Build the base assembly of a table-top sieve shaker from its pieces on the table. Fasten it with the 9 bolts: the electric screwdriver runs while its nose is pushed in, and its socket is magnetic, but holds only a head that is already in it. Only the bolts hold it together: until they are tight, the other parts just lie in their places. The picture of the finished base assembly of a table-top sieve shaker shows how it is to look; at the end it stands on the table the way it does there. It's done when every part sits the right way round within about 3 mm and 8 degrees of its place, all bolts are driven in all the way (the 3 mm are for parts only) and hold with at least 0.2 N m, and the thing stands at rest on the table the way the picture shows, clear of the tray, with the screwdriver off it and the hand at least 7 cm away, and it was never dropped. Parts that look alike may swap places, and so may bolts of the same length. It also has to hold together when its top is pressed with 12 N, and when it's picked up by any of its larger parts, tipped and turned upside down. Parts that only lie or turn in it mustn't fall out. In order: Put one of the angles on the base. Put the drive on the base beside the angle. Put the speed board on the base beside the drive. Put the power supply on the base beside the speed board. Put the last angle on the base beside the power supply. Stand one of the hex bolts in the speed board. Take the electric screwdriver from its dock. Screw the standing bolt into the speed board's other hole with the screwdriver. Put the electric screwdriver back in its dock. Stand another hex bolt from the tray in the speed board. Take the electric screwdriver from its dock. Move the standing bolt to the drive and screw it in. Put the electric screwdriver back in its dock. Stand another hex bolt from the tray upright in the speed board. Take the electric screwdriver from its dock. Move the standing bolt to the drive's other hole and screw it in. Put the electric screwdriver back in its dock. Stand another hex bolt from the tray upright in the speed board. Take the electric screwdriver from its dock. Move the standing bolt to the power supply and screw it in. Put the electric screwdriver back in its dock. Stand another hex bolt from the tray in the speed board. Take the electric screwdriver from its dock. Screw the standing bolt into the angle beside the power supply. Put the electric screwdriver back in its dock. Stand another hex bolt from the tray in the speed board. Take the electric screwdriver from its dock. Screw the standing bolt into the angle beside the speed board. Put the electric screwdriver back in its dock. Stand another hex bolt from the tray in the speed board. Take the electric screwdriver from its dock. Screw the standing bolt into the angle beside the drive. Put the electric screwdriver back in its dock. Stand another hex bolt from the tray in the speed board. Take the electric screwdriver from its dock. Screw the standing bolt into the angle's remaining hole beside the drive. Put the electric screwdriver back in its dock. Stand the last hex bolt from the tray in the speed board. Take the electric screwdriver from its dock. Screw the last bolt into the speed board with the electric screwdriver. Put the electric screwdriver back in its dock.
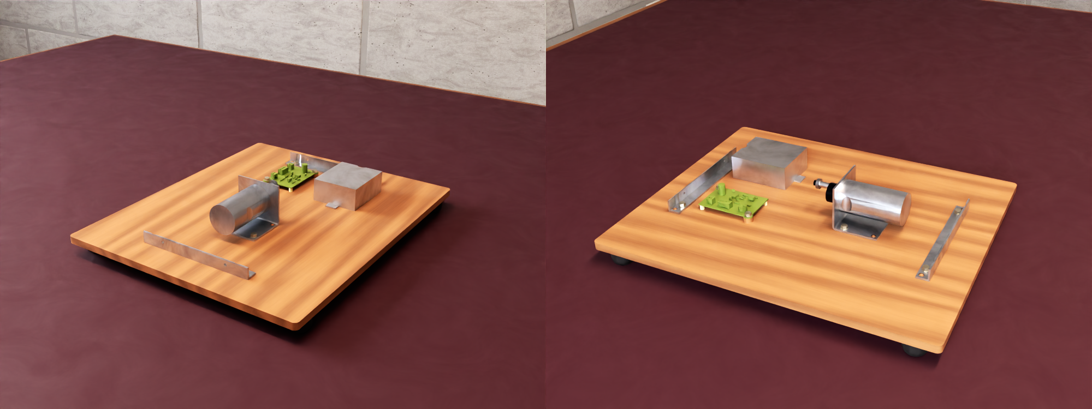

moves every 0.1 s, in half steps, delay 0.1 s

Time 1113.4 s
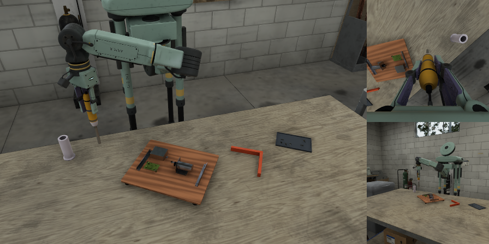C536 R423628449499600499415500552029e510595469

R599512476502492499500e577492555
R604510476500492500500
R605508478500492500500
R605508475501492497500e560500558
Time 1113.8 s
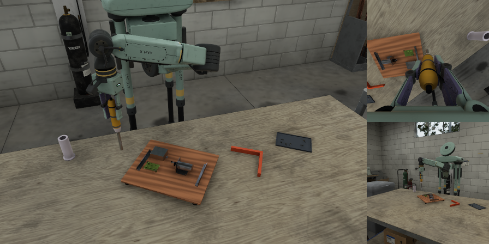C536 R446631443500600500412500547029e526597480

R599508476501492497500e552488560
R591516478499492498500
R580530480500494500500
R557538484500496500500
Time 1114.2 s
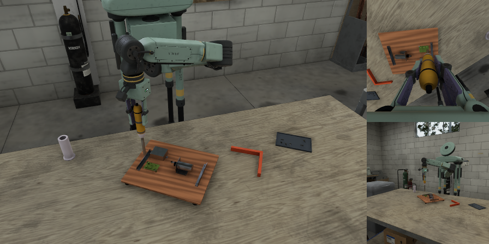C536 R466634438500600500409500542029e537598491

R539538487
R520530495e512506514
R511520499
Re501492506
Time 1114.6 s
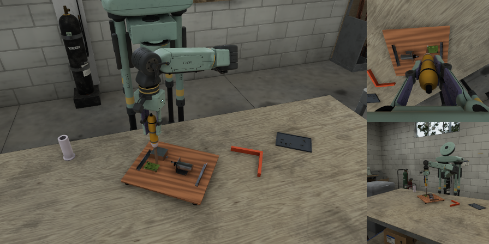C536 R474642435500600500409500540029e540601494

hold
hold
hold
hold
